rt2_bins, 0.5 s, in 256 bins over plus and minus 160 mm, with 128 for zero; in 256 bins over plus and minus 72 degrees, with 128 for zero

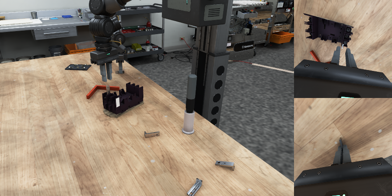R 391 -220 14, 0 0 -100, -37 -93 0, 4. L 610 202 160, -2 1 -100, 92 39 -1, 18. Base. Camera 889 1140 540, -40 -80 -44, -89 45 -1

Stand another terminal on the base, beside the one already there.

0 130 132 149 130 127 133 254 118 93 133 112 135 112 202 128 128 128
